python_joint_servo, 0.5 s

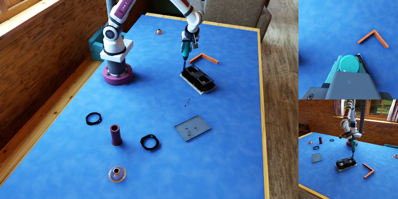R joints -8 26 105 10 68 -139, 355 146 163, -14 38 -91, 94 35 1, 34. Camera 486 -901 814, -22 67 -71, 95 31 0
arm.servo_j([-0.133, 0.461, 1.825, 0.171, 1.179, -2.424])
arm.gripper.move(0.034)

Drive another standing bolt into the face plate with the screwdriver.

arm.servo_j([-0.225, 0.372, 1.945, 0.174, 0.991, -2.289])
arm.gripper.move(0.000)
